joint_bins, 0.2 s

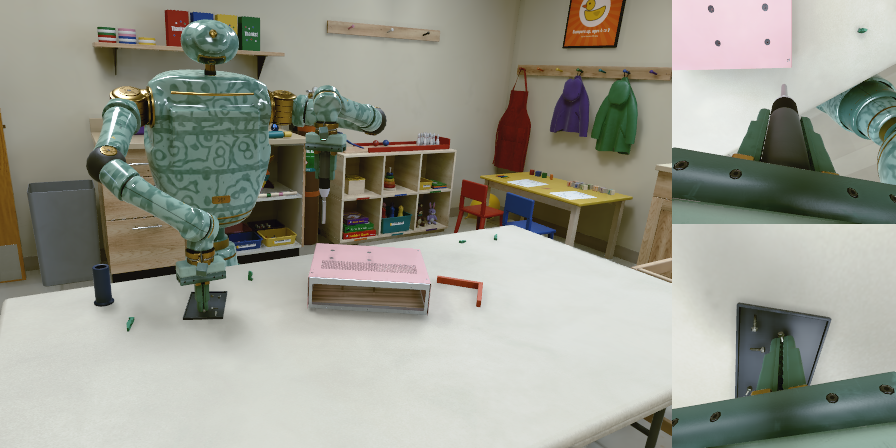R joints 74 23 -98 66 -125 79 24, 533 -159 19, 0 0 -100, 4 -100 0, 2. L joints 86 57 -68 124 138 -130 68, 396 244 300, 2 0 -100, -71 -70 -1, 33. Torso joints 346. Base. Camera 1681 -419 600, -84 46 -30, 47 88 4

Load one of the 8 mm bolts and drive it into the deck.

130 136 132 141 132 126 120 8 136 108 119 122 127 129 142 0 128 128 128 128
